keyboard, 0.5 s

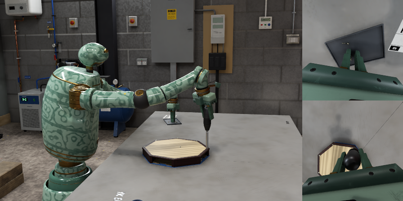R 265 411 1687, 22 96 17, 61 1 -80, 36. L 134 597 2354, 1 100 0, 37 0 93, 13. Base. Camera 1373, 0 19 98, 100 2 0

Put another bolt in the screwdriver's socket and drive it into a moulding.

R> x10 L> d7 f1 s3
